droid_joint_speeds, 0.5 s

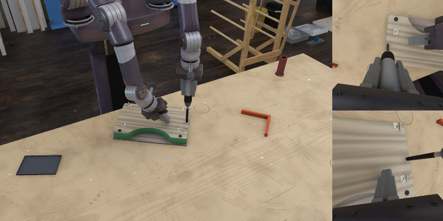R joints -12 65 42 55 75 36 -28, 456 20 74, -1 57 -82, 50 71 49, 0. L joints -12 47 21 85 -1 28 152, 479 106 201, -3 1 -100, -64 -77 1, 32. Torso joints 852. Base. Camera 1332 -429 899, -70 36 -62, 46 89 -1

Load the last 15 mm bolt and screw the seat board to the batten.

[0.00, 0.00, 0.00, 0.00, 0.00, 0.00, 0.00, 1.00, 0.00, 0.00, 0.00, 0.00, 0.00, 0.00, 0.00, 0.76, 0.000, 0.000, 0.000, 0.000]
